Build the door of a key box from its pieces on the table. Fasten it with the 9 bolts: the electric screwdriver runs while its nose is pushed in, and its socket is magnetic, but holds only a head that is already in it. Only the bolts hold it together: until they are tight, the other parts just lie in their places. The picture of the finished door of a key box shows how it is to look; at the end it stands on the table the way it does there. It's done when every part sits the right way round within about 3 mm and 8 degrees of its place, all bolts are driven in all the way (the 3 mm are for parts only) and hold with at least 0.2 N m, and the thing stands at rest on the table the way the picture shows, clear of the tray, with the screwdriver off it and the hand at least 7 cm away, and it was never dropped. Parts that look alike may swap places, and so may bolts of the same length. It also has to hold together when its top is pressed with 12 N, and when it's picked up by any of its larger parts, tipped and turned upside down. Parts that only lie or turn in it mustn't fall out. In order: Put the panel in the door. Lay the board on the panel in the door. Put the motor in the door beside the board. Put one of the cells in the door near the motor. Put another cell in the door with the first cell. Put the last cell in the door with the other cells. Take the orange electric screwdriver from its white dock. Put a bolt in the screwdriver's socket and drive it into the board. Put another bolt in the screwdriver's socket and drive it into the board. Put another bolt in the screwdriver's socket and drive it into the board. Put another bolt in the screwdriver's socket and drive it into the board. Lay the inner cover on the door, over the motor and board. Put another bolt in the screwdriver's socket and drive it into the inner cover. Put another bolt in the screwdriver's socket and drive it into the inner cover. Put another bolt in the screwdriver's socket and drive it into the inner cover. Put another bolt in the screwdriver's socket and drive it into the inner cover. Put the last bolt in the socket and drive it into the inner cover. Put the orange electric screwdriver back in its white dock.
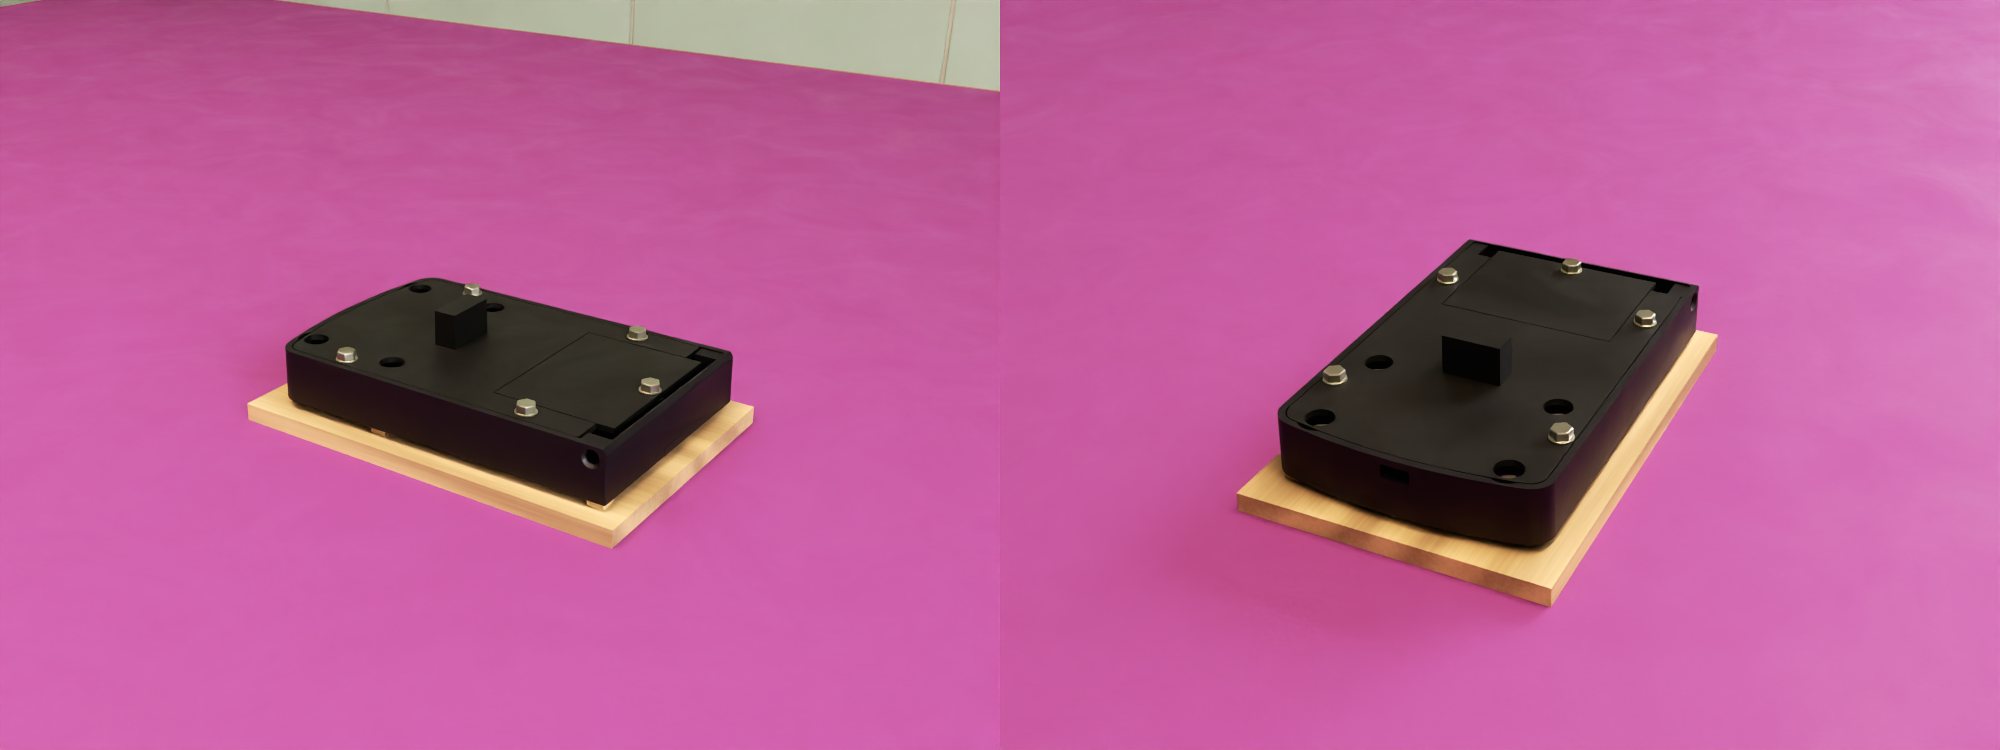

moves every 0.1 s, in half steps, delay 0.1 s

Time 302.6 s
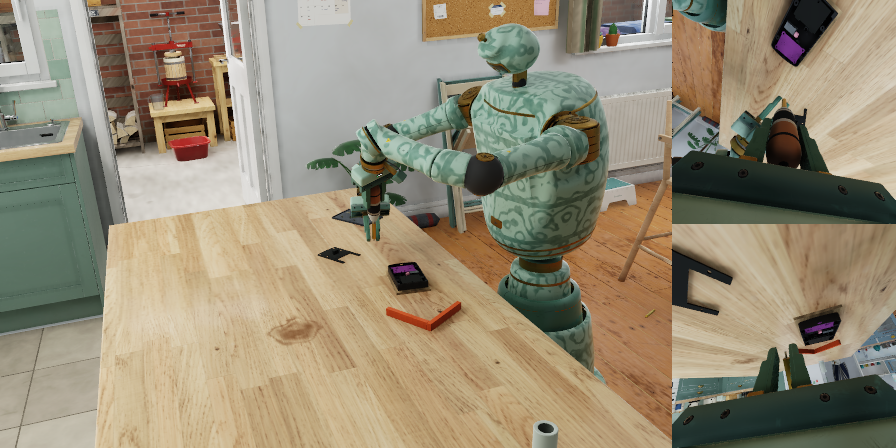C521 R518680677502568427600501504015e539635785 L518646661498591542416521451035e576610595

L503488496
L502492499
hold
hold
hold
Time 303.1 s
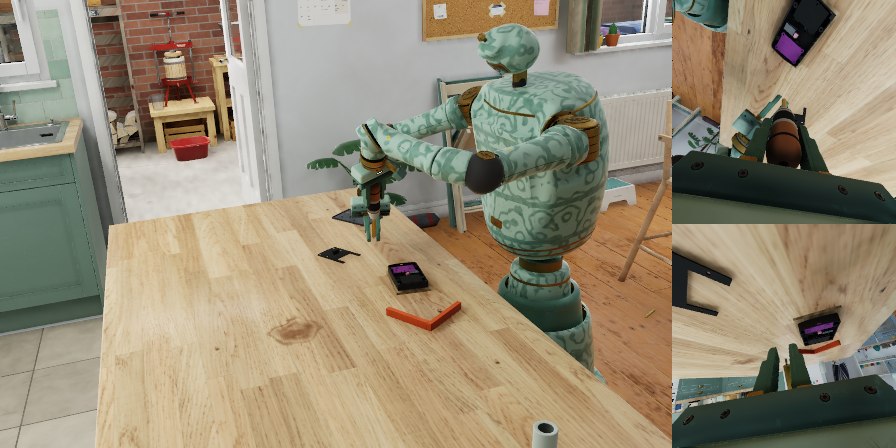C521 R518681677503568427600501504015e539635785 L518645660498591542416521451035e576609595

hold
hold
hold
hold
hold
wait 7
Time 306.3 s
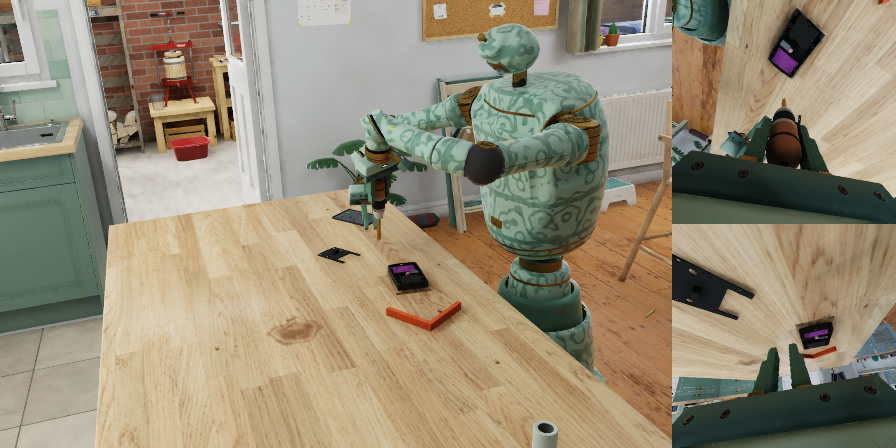C521 R517676691501575434599506508015e542629793 L522643658498596528416514448035e576603595

R488514609538480521500 L534520483468500498500
R487514612539480520500 L530522485470500499500
R485514613540478518500 L525532487477500498500
R486514610541476515500 L518534491486500498500
R486514610543476514500 L509526495
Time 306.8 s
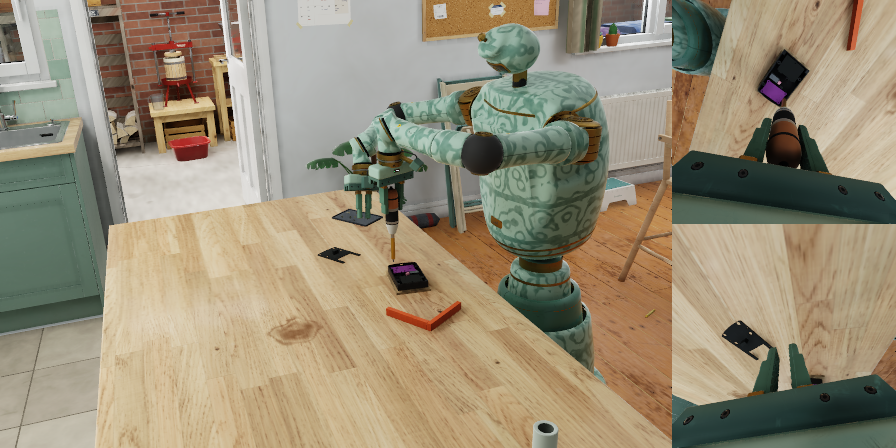C521 R512680721495593463593517532015e547620804 L530651654500600502416501446035e576598596

R486512610542476512500 L502514499
R487512612543476510500 L500506500
R487512612543476510500 L500502500498500501500
R487510612542476508500
R489522598538480505503
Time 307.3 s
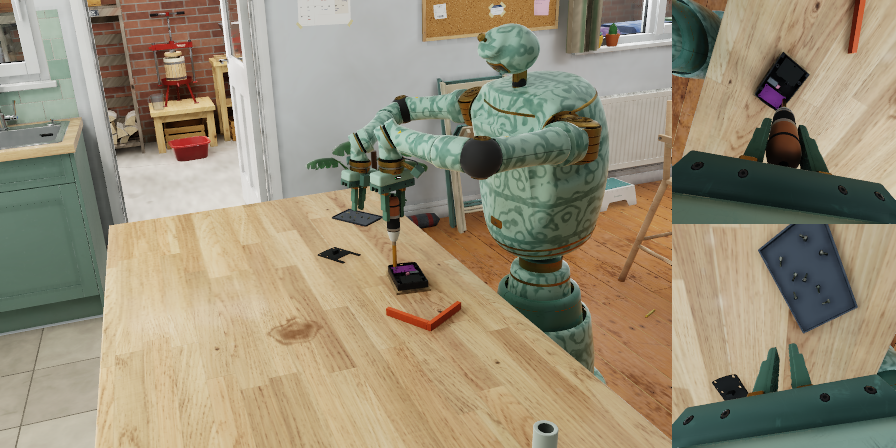C521 R508683751489599499581510558015e553616810 L530655653500600500416500446035e575601596

R493540566526486503500e504502503
R496544536514492502497
R498532514507496501500
R501518502
R503508501
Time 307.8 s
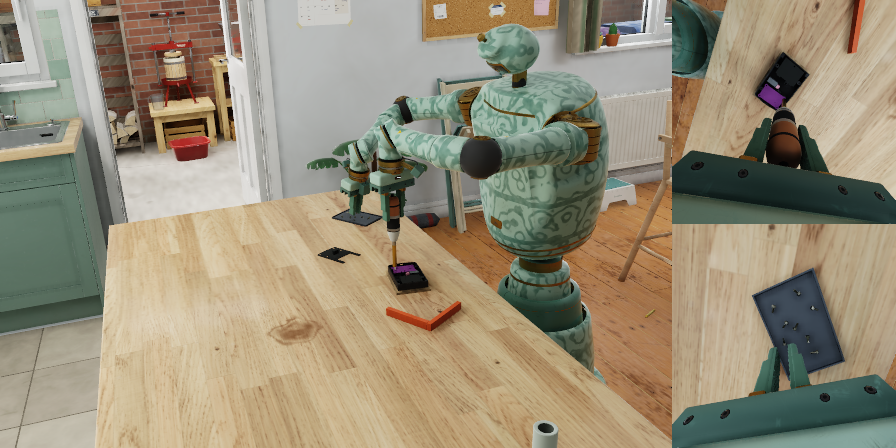C521 R506692764487598515575500566013e554617812 L530655653500600500416500446035e575601596

hold
hold
R500500500
hold
hold
hold
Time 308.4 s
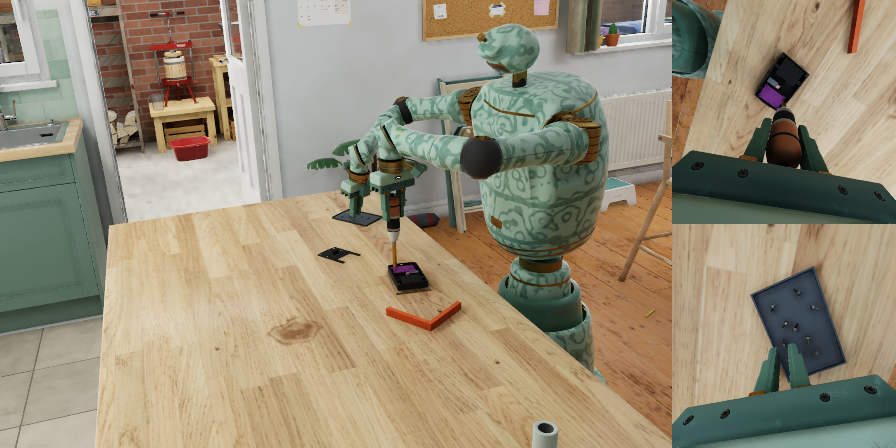C521 R506693764487598515575500566013e554618811 L530655653500600500416500446035e575601596

hold
hold
hold
hold
hold
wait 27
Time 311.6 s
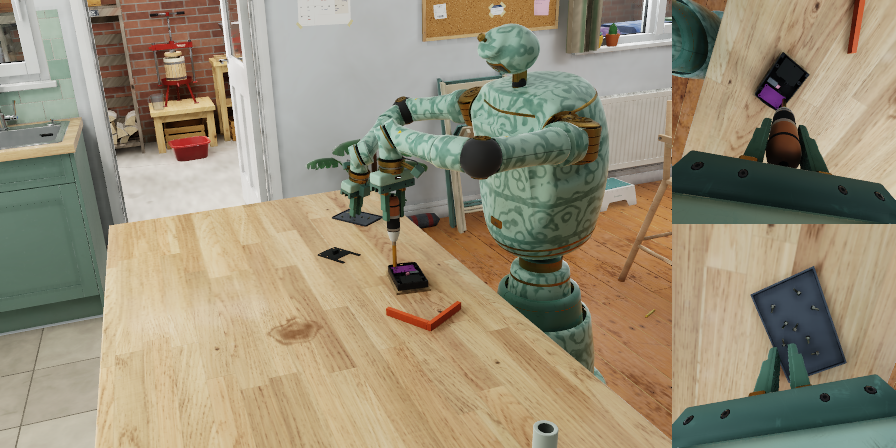C521 R506693764487598515575500566013e554618811 L530655653500600500416500446035e575601596

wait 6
R499500503 L502498499
R495502507 L500504500
R491506513500498500496 L500508500
R487512518 L503506501
R488516515500498500500 L503502501
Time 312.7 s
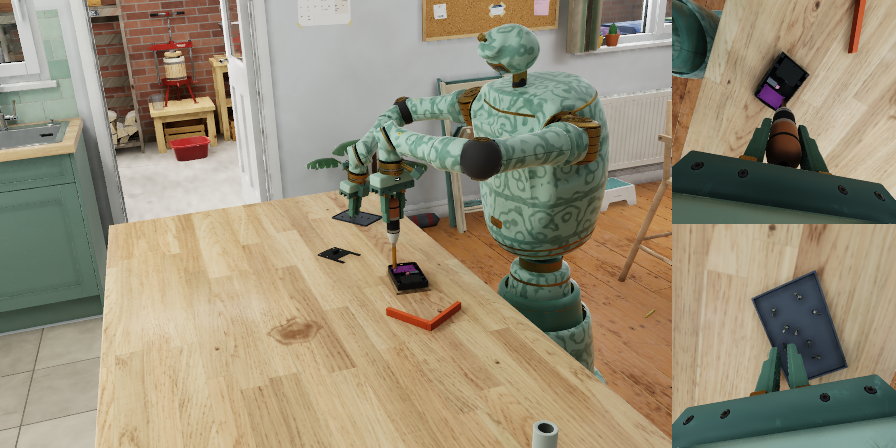C521 R505694766487598515575500566008e554618811 L530657653500600500416500446035e575601596

R496516509 L500502500
R502514504
R502508499 L500500500
R500504500
R500502500
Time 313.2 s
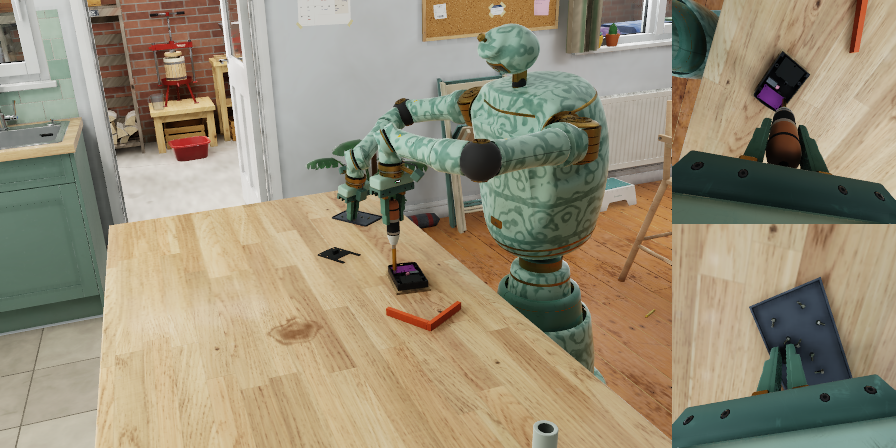C521 R503698768487598515574500567008e554619811 L530658653500600500416500446035e575602596

R500502500
hold
hold
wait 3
L502496499
L503494501
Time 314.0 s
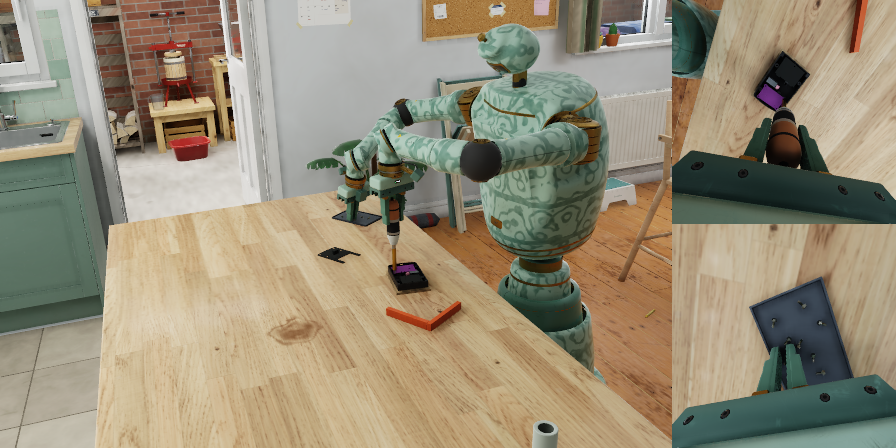C521 R503698768487598515574500567008e554619811 L530658653500600500416500446035e575602596

hold
hold
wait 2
L501498502
L501500502
L502500499
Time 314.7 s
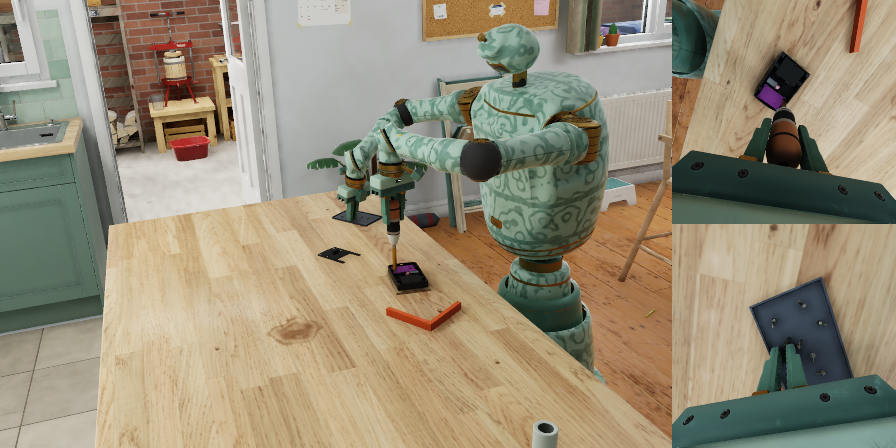C521 R503698768487598515574500567008e554619811 L530657653500600500416500446035e575602596

L502500499
hold
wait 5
L500498500
L500496500
L502496499
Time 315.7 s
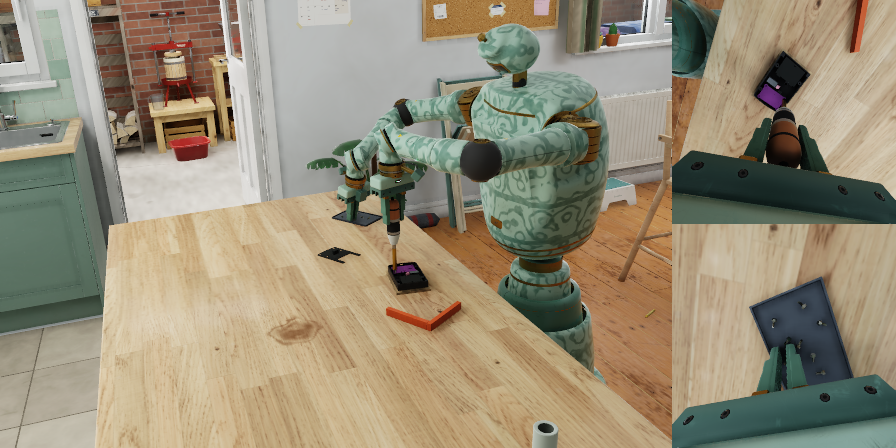C521 R503698768487598515574500567008e554619811 L530658653500600500416500446035e575602596

L502496499
hold
R502500499
L500498500
hold
L503498501
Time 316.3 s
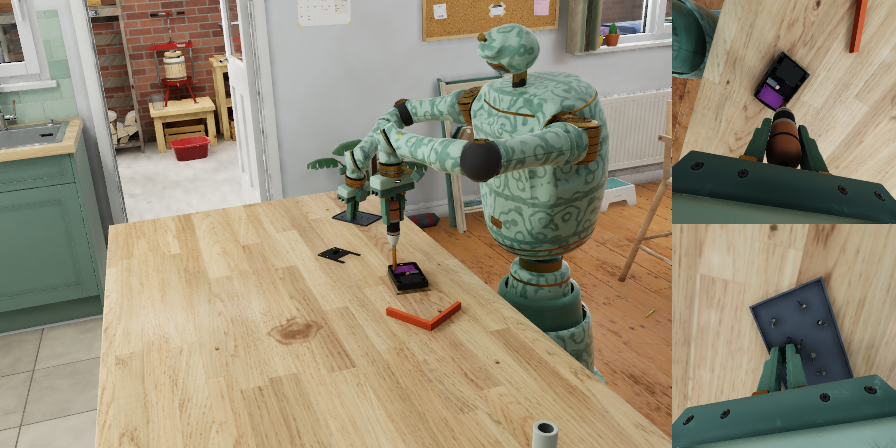C521 R503698768487598515574500567008e554619811 L530658653500600500416500446035e575602596

hold
L501498502
hold
hold
hold
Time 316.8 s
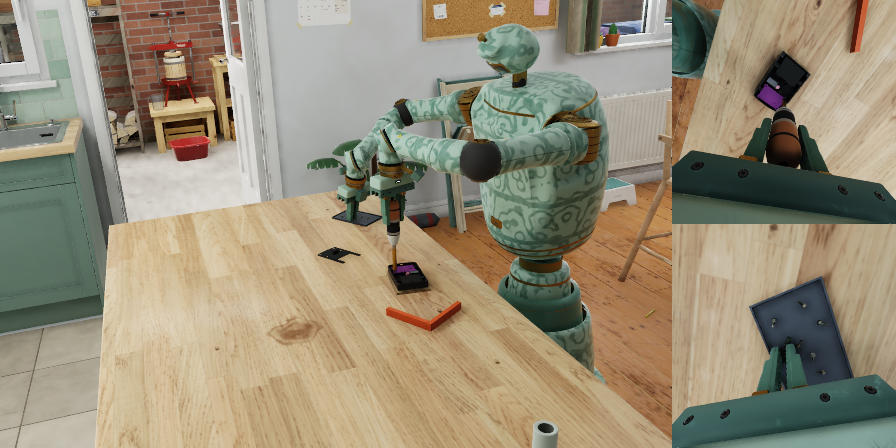C521 R503698768487598515574500567008e554619811 L530658653500600500416500446035e575602596

hold
L501498497
L501496497
L502496499
L503496501
hold
L503496501
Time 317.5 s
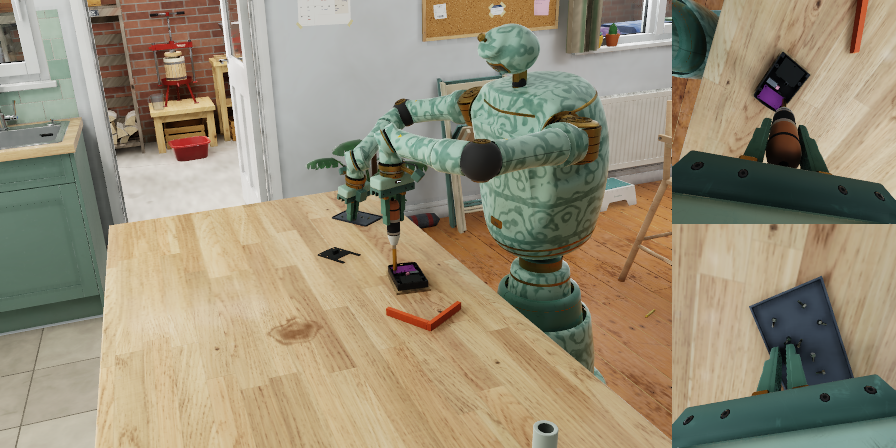C521 R503698768487598515574500567008e554619811 L531658653500600500416500446035e575602596

hold
L501498502
hold
L500498500
hold
hold
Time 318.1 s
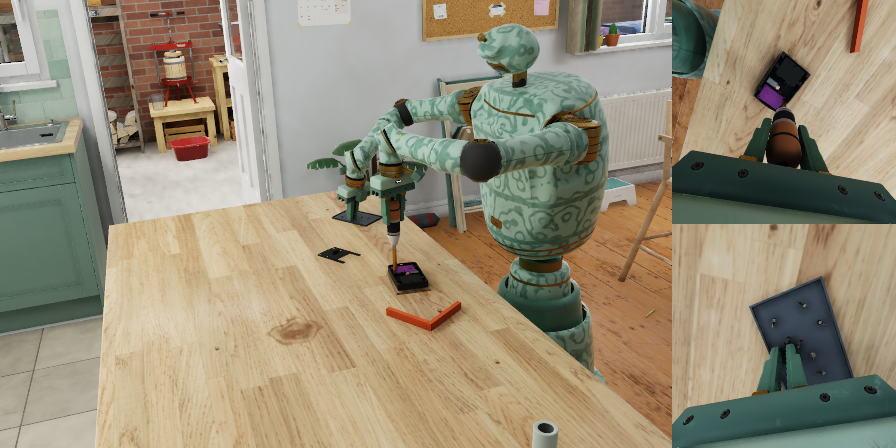C521 R503698768487598515574500567008e554619811 L531658653500600500416500446035e575602596

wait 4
L502498499
L502500499
hold
hold
hold
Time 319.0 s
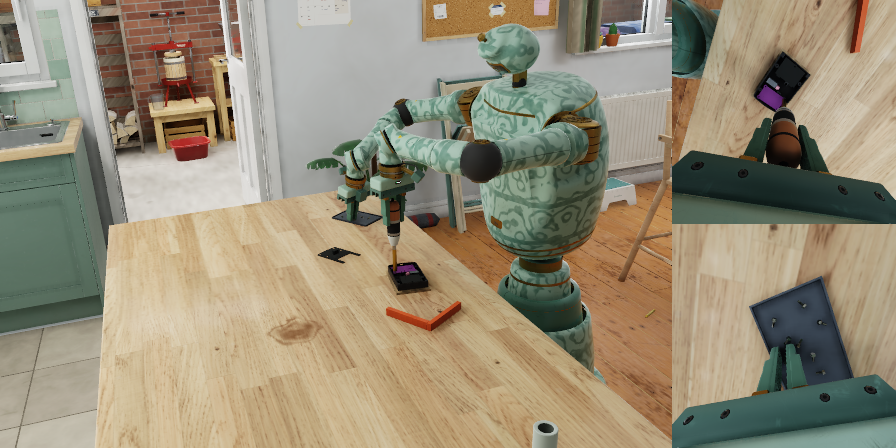C521 R503698768487598515574500567008e554619811 L531658653500600500416500446035e575603596

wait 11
R500500500500500500492
L501500502
L503504501
L502506499
L502508499
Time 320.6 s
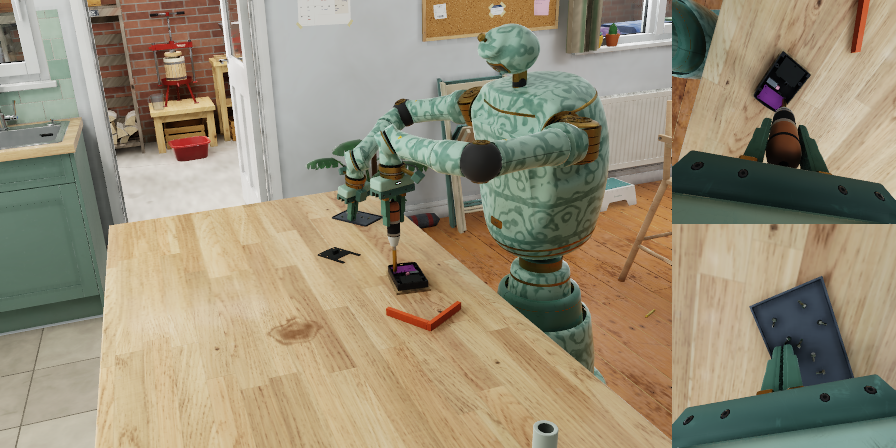C521 R503698768487598515574500567002e554619811 L531659653499600500416499446035e575603596

L500510500
L500508500
L500508500
L502508499
R501494502
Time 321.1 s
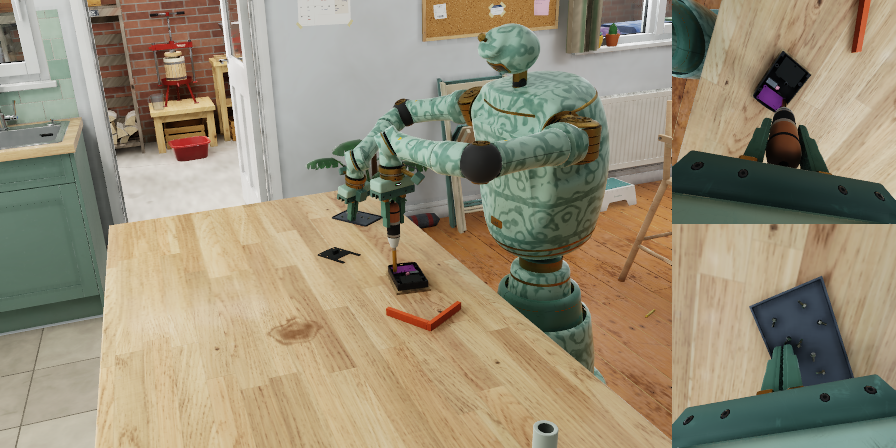C521 R503698768487598515574500567002e554619811 L530660653500600500416499446035e575604596

R501482502
R500462496498500501500
R501444488496502500500
R505448462488508499500 L502508499
R510468426479514497500
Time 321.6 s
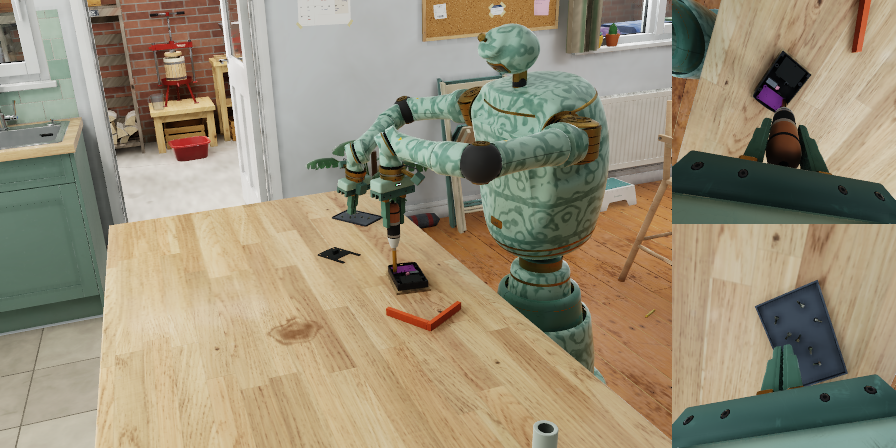C521 R503691767486598513575501567002e555617812 L531660653499600500416499446035e575604596

R513484406473518496500
R514490399470520495500
R518492397468522494500 L502508499
R517492400467520492500e479506477
R516492398469520491500
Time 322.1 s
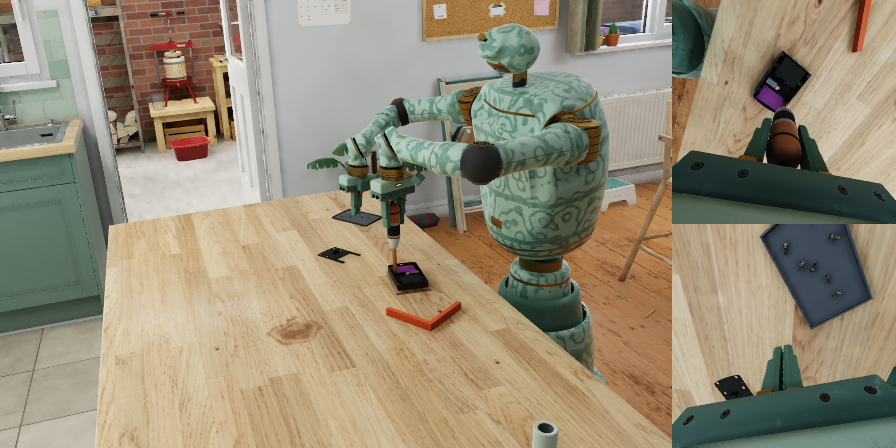C521 R507686742491599491585513551002e550618807 L531660653499600500416499446035e575604596

R516490398469520491500 L500508500
R516490398468520489500
R515492396469520487500
R517492395470520486500 L502506499
R517488395469520487500
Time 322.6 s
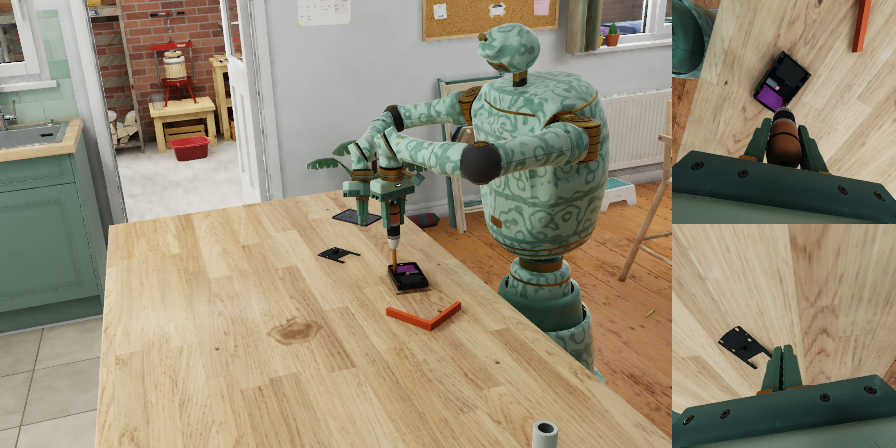C521 R512684714496593464594515529002e543623799 L530660653500600500416499446035e575604597

R518488397469518487500
R518490402470516486500
R517492409474516484500
R512492422478514487500e489522465 L500508500
R508494445482510491500
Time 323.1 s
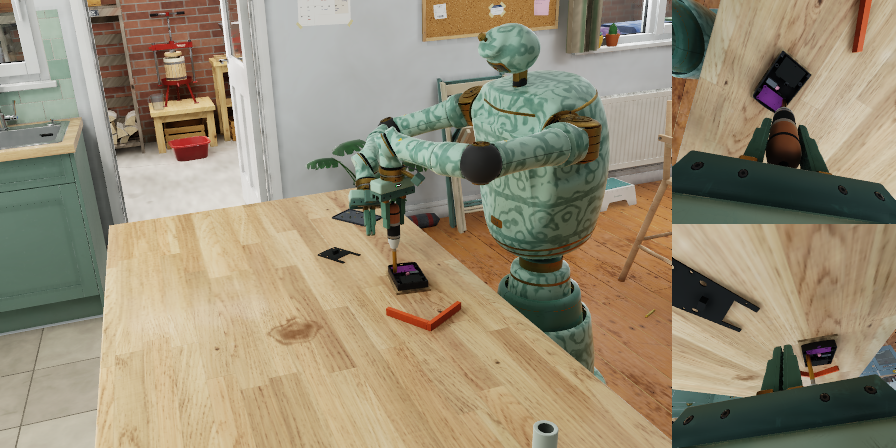C521 R517681687501581441599505510002e539631787 L531660653499600500416499446035e575604596

R504496469488506495500
R501498484494502496500
R500500491 L502508499
R500502496
hold
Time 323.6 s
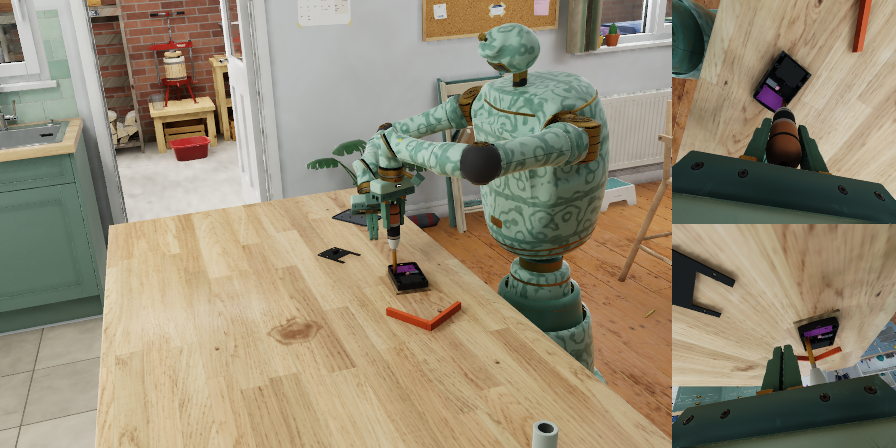C521 R518680678503575433600500505002e538633783 L530661653500600500416499446035e575604596

hold
L501508502500504500500
hold
hold
L502508499
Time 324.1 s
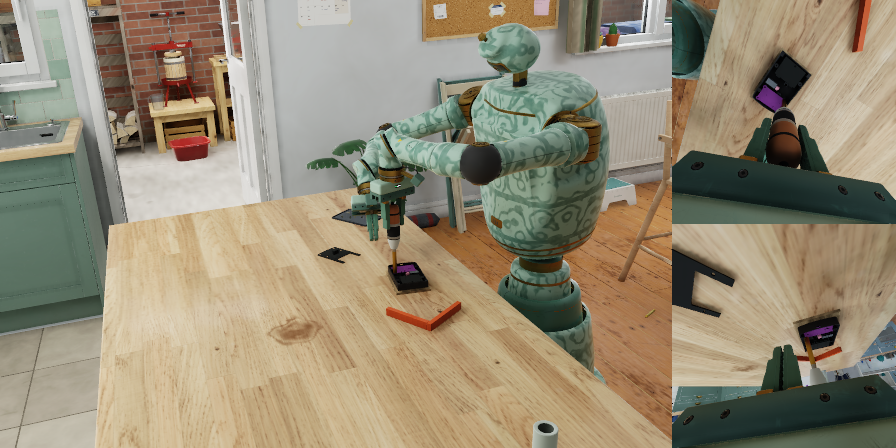C521 R518680677503575433600500505002e538633782 L530661653500600500416500446035e575604597

hold
hold
hold
hold
L504504503499500503500
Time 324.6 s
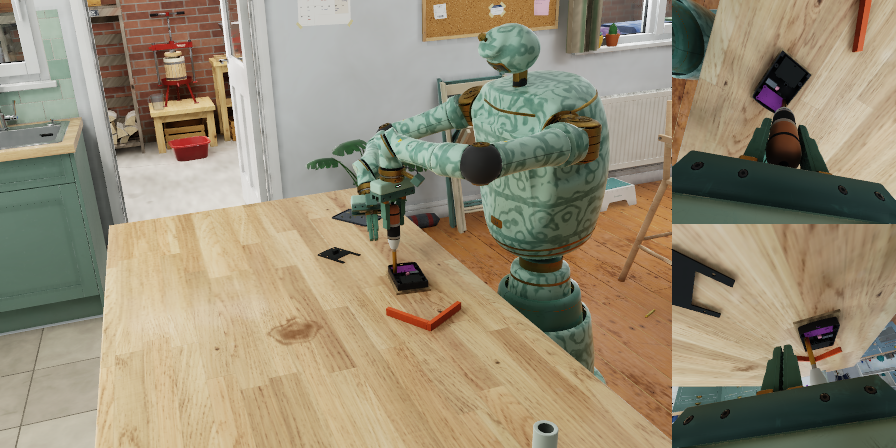C521 R518680677503575434600500505002e538633783 L530661653500600500416500446035e575604596

L510500506496500506500
L514498511495500512500
L517498512492500515500
L520500512492500515500
L520502512492500515500
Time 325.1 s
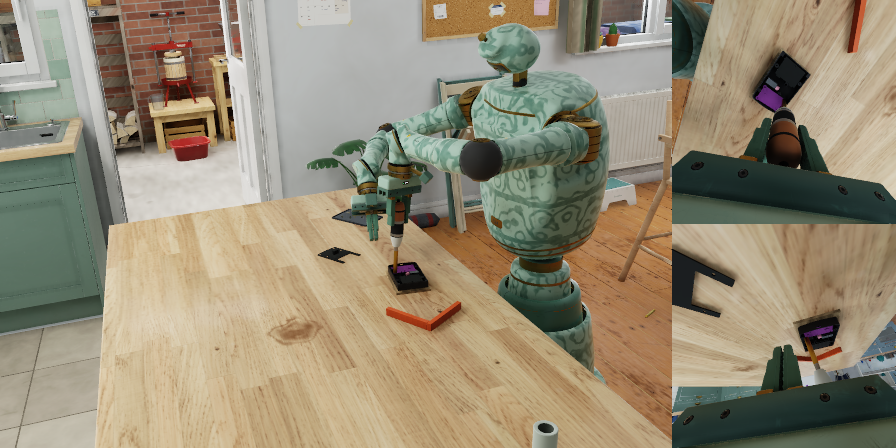C521 R518680677503575434600500505002e538633782 L534660655490599494416488446035e575602596

L520504512490500516500
L521504514490500516500
L520506512490500516500
L517506512492502515500
L515504508493502513500
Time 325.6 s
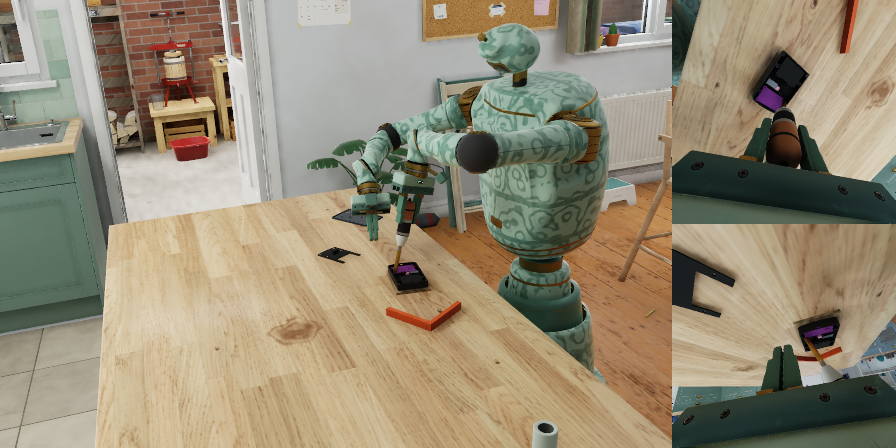C521 R518680677503575434600500505002e538633783 L539661659474595484420470448035e574598599

L513504507494500510500
L509502504496500506500
L505496502
L502490499501500497500
L496482497504500494500
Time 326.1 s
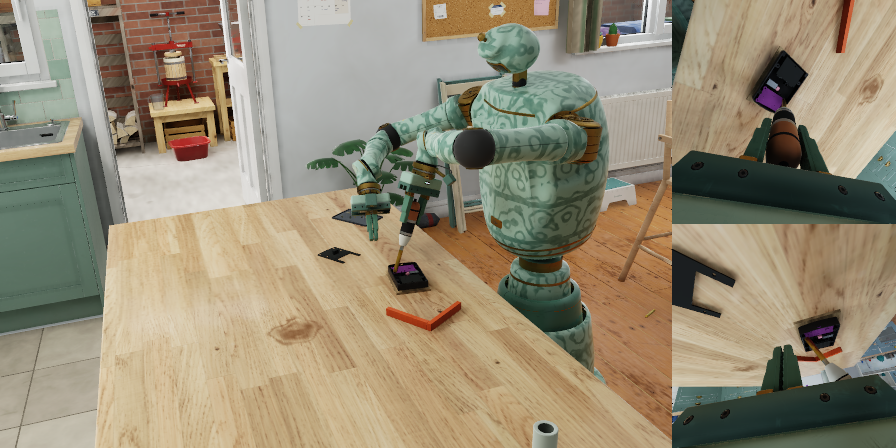C521 R518680677503575434600500505002e538633783 L541662660469593480422463450035e573597601

L487470491508500489500
L479458486513500482500e512500476
L476450488519500479500
L475448495526502480500
L477448503532502484500
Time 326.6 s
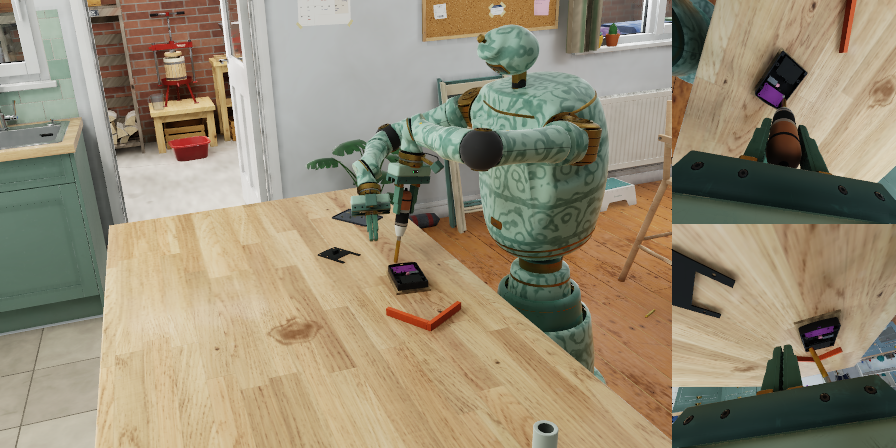C521 R518680677503575434600500504002e537634783 L536652657484598493417483447035e576596596

L482454509534502487500
L484458513538502490500
L486458516538502492500
L479464515537502493500
L465470511535502494500
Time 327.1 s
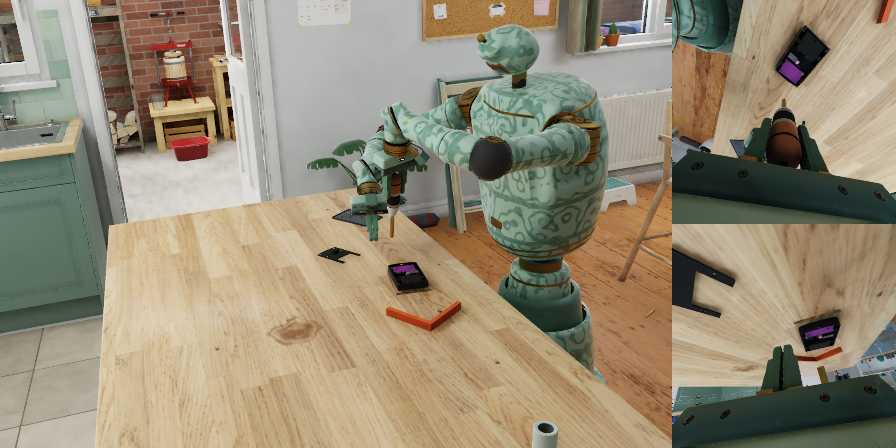C521 R518680677503575434600500504002e537634783 L531640660495596528415511448035e579600591

L453490501525500496500
L447510493
L457516495503500501500
L474510497
L488504499
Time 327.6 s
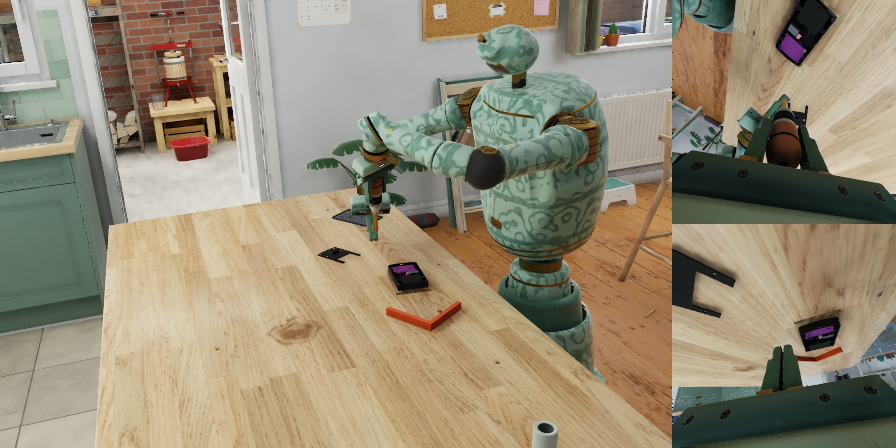C521 R518680677503575434600500504002e537634783 L519640660498590543415521451035e577606594

L495502498
hold
hold
hold
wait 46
L503504501
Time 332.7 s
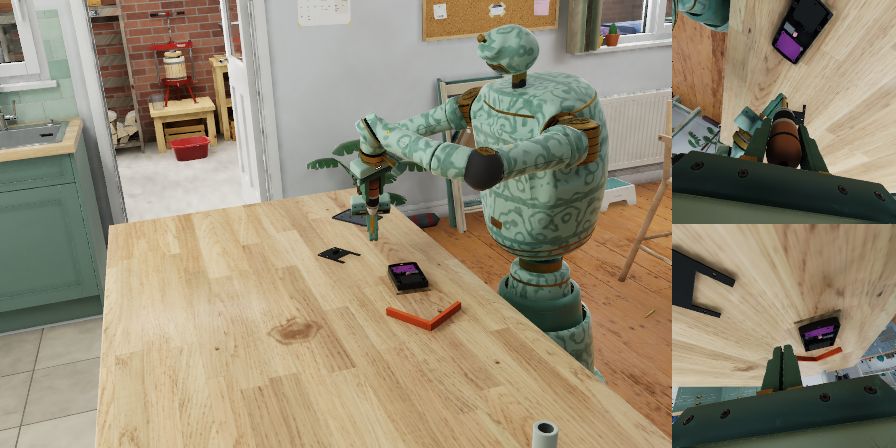C521 R518680677503575434600500505002e537634783 L518641660498591542415521451035e576607595

L505512502
L505514502502500499500
R501496502 L505510502
L504506503
L501502502
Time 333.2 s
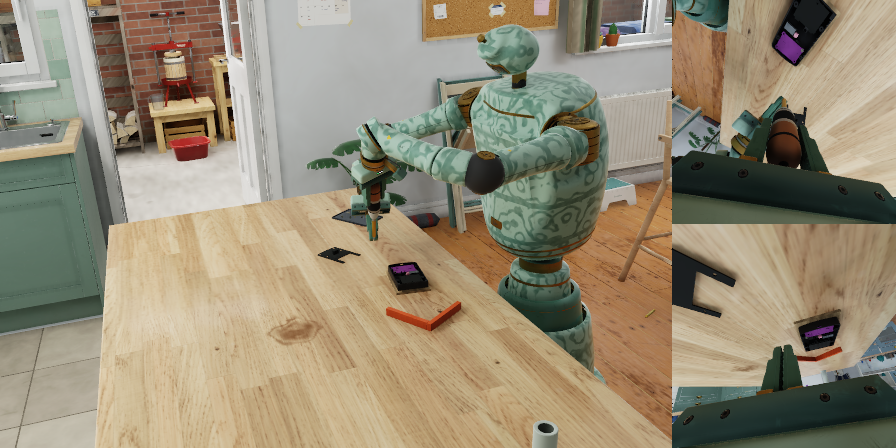C521 R518680678503575434600500504002e537634783 L519645660498590543416521451035e576609594

R502498499 L501500502
L503500501
L503500501
hold
hold
hold
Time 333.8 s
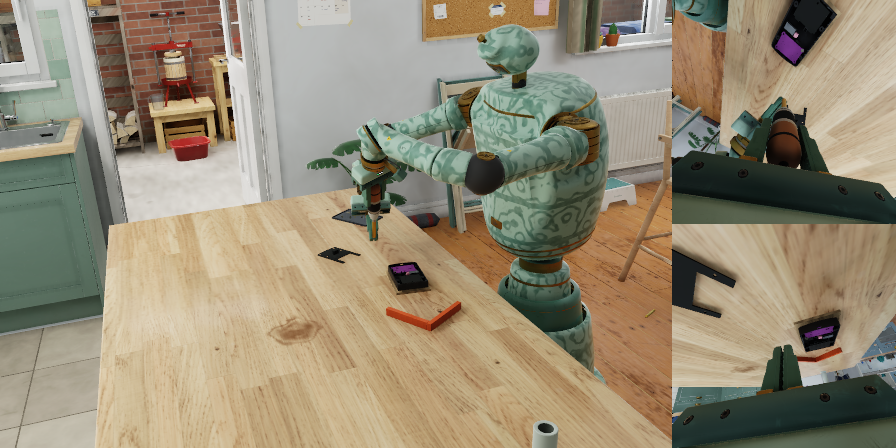C521 R518680678503575434600500505002e537634783 L519645660498590543416521451035e576609594

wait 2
L502502504
L503506505
L501510506
L501510506
L501508506
L503506505
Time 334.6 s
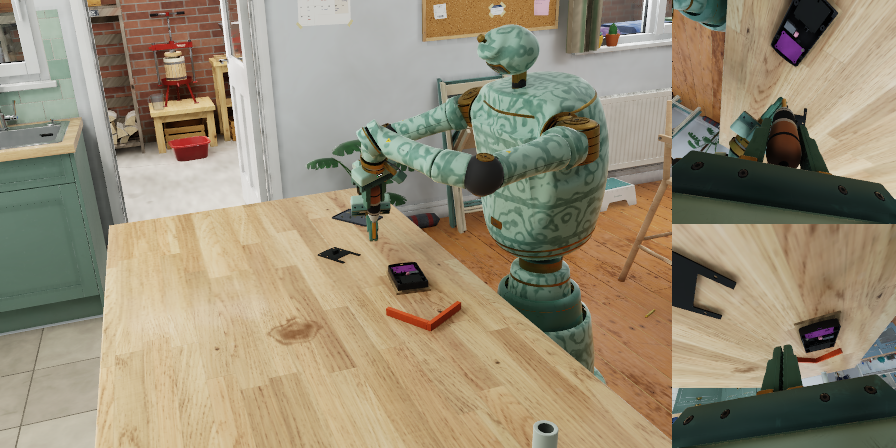C521 R518681678503575434600500504002e537634783 L518647661498590543416521451035e576610595

hold
L502502504
L503496501
R501496497 L503490501
hold
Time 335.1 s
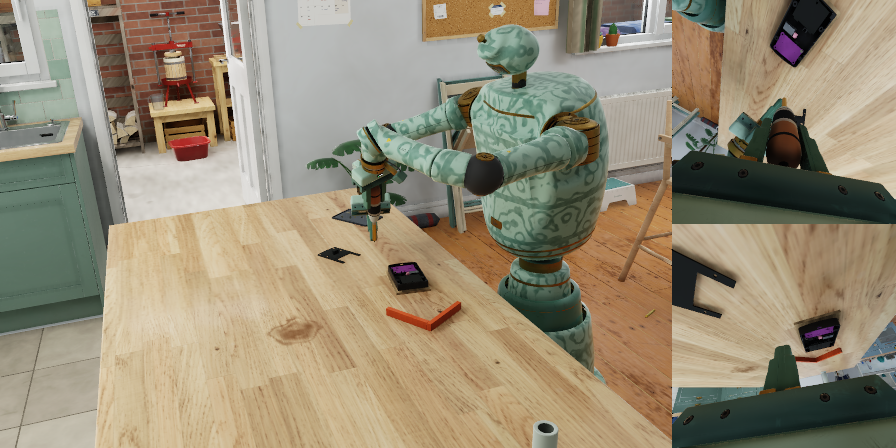C521 R518680678503575434600500505000e537634783 L519647661498591542416521451035e576610595

R503498501500500500500 L502498499500500500500
hold
hold
R500500500
hold
hold
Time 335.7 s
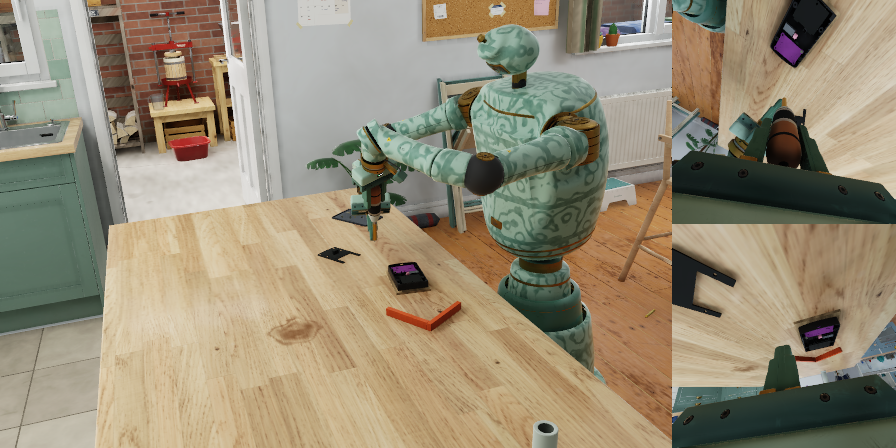C521 R518680678503575434600500505000e537634783 L519647661498591541416521451035e576610595

R503498501500500500514
R503498501500500500507
hold
hold
hold
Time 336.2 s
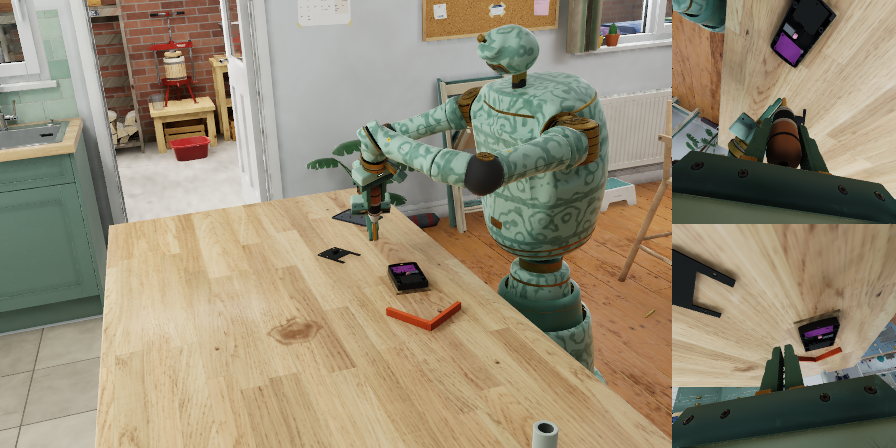C521 R518680678503575434600500505004e537634783 L519646661498591541416521451035e576610595

hold
R500500500500500500511
L502494499
L501490497
R503498501 L501486497
L503486496
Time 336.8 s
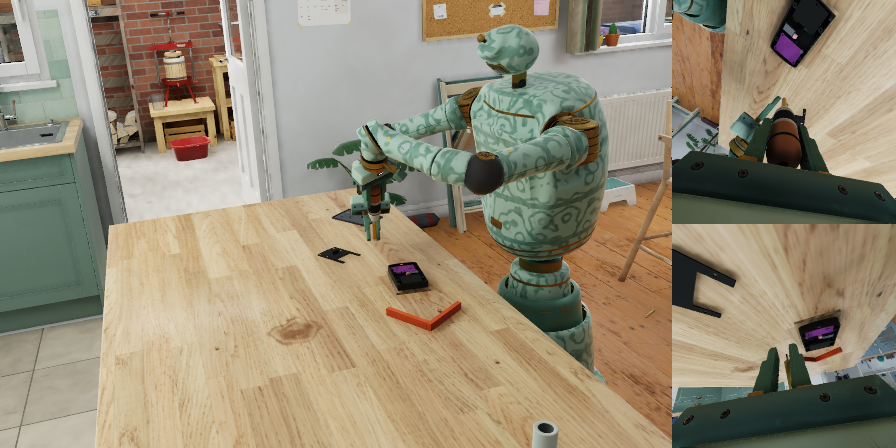C521 R518680678503575434600500505015e537634783 L519646660498591541416521451035e576609595

hold
hold
hold
hold
hold
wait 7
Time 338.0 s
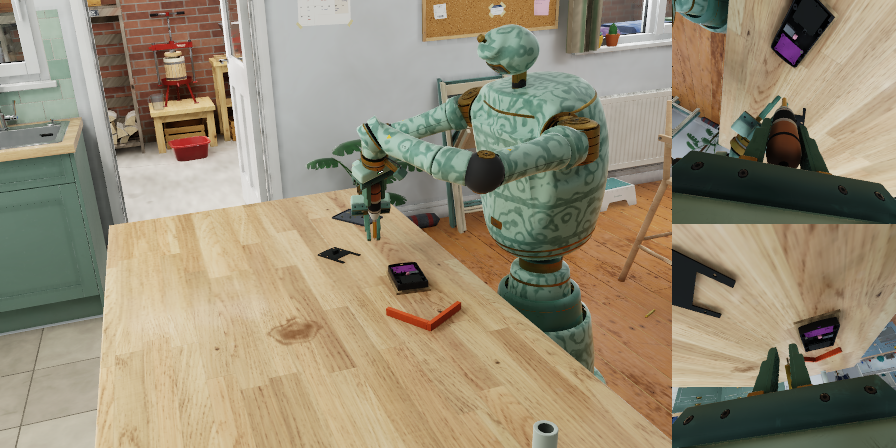C521 R518680678503575434600500505015e537634783 L519644660498591541416521451035e576608594

hold
hold
hold
hold
hold
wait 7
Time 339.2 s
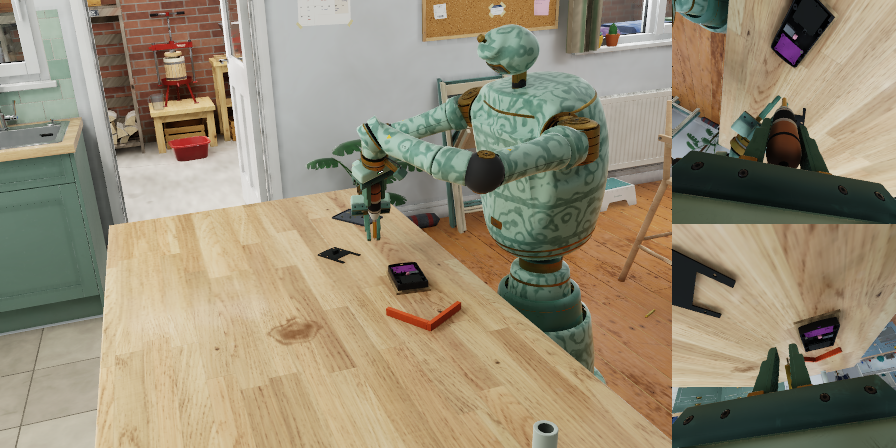C521 R518680678503575434600500505015e537634783 L519644660498591541416521451035e576608594

hold
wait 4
R500494504 L502492499
R500486513 L502482499
R502476530502502499500 L513480503496500500500
R501468551505504497500 L534490505484500499500
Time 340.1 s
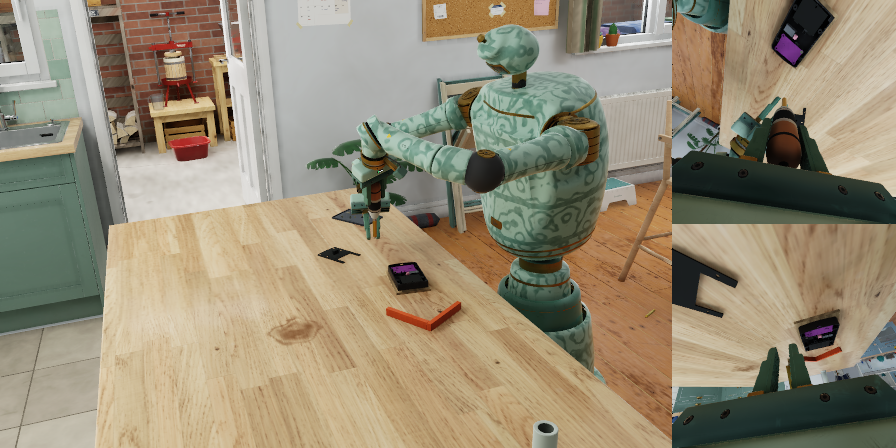C521 R518679679503575434600500504015e538633784 L519643660498591542416521451035e576607594

R502476575513510494500 L555502506475500499500
R500496594519518488500 L564510508470500499500
R499510606524524486500 L567518509468500498500
R498516611526526485500 L567520509465502497500
R498516611527528486500 L560526508470502497500
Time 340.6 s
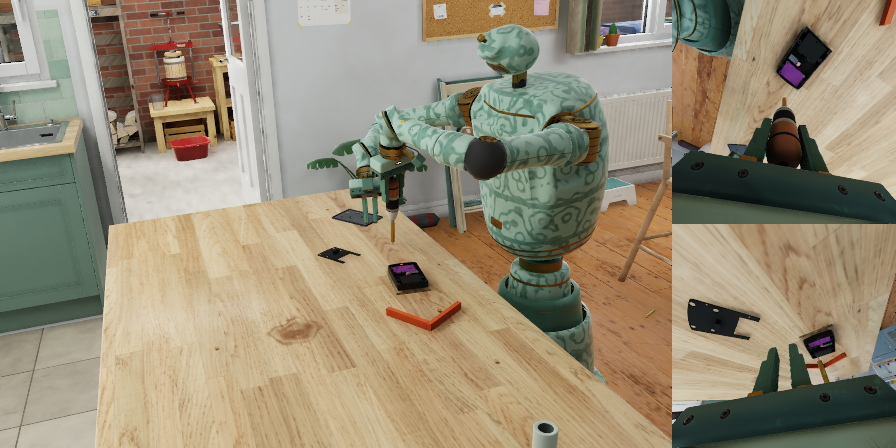C521 R517676701500583444599493490015e543624798 L533645662499598519416509447035e577599594

R500516612528528488500 L547536505477500498500
R500518612528528488500 L530536503487500500500
R500516612527530491500 L513524500
R499514614526530494500 L504512500
R499512614526530494500 L503506501499500498500
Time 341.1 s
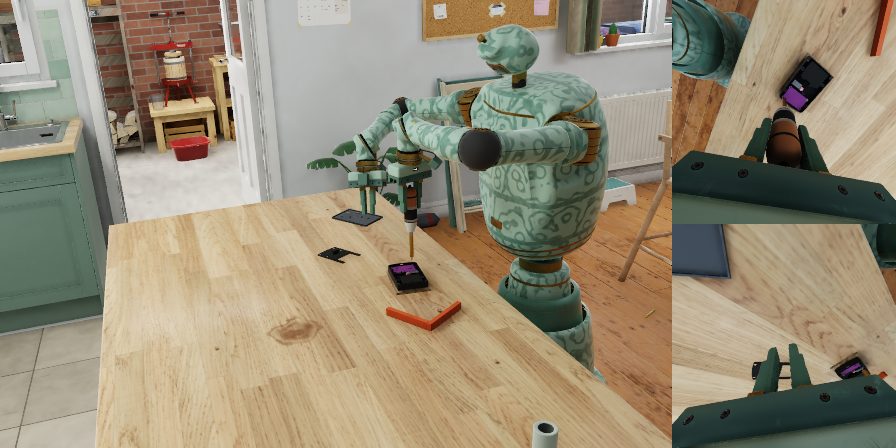C521 R516680731497594466592489462015e554617811 L543654663499600501416500446035e575597597

R501512614526532494500 L501502502
R501512614525532496500
R502522597522528500503
R500540567516520501500
R499544538511512499495
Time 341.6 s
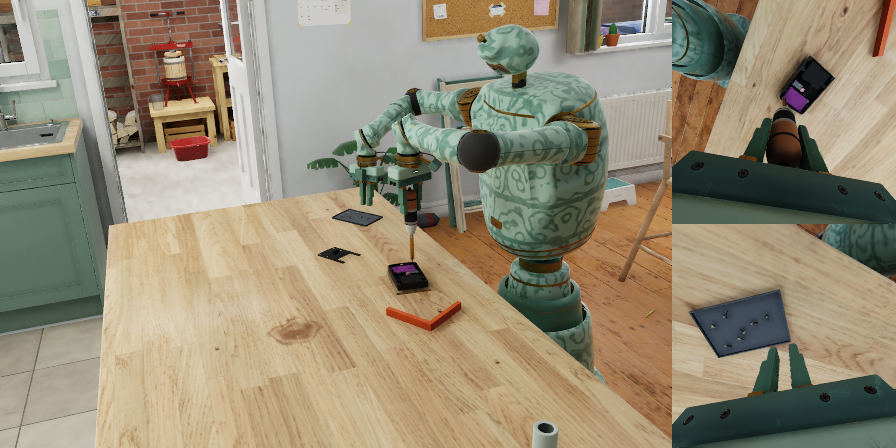C521 R516684761494599489577498436018e565612820 L543655663500600500416500446035e575597598

R499534516
R502520504
R503510501
R502504499
hold
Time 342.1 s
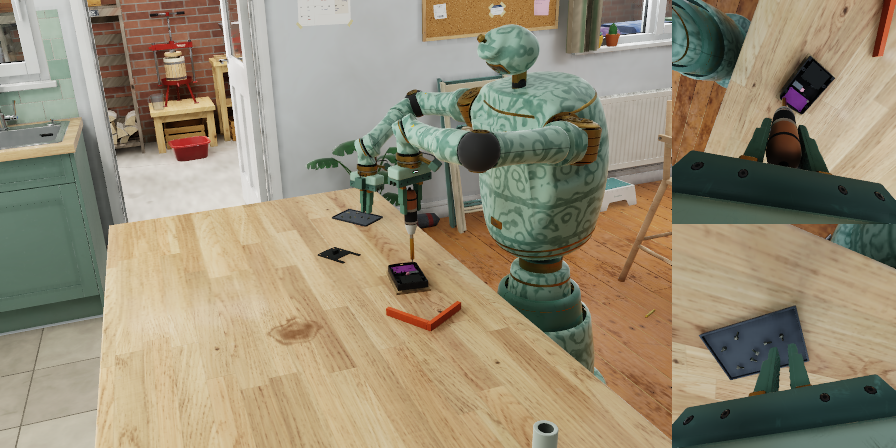C521 R516692766494600494573501432013e565614820 L543655663500600500416500446035e575597598

hold
hold
hold
hold
hold
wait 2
